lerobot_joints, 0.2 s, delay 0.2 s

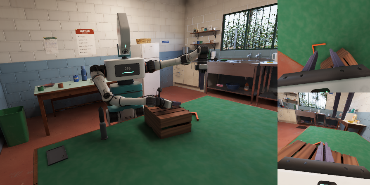R joints 56 -6 -66 57 -65 52 -74, 433 288 160, -24 93 -28, 97 25 0, 6. L joints 111 68 -95 84 96 -105 -104, 459 460 268, 0 0 -100, 86 -50 0, 53. Torso joints 334. Base. Camera 1371 -314 555, -92 30 -26, 32 95 -5
{"right_j1.pos": 56.3, "right_j2.pos": -6.3, "right_j3.pos": -65.6, "right_j4.pos": 56.8, "right_j5.pos": -64.9, "right_j6.pos": 51.9, "right_j7.pos": -74.3, "right_grip.pos": 5, "left_j1.pos": 111.5, "left_j2.pos": 68.0, "left_j3.pos": -95.5, "left_j4.pos": 83.6, "left_j5.pos": 96.4, "left_j6.pos": -105.2, "left_j7.pos": -104.0, "left_grip.pos": 41, "t1.pos": 334.0, "forward.pos": 0.0, "left.pos": 0.0, "turn_left.pos": 0.0}

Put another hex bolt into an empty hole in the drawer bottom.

{"right_j1.pos": 56.1, "right_j2.pos": -6.4, "right_j3.pos": -65.6, "right_j4.pos": 56.5, "right_j5.pos": -64.9, "right_j6.pos": 52.0, "right_j7.pos": -74.6, "right_grip.pos": 0, "left_j1.pos": 111.5, "left_j2.pos": 68.0, "left_j3.pos": -95.5, "left_j4.pos": 83.6, "left_j5.pos": 96.4, "left_j6.pos": -105.2, "left_j7.pos": -104.0, "left_grip.pos": 41, "t1.pos": 334.0, "forward.pos": 0.0, "left.pos": 0.0, "turn_left.pos": 0.0}
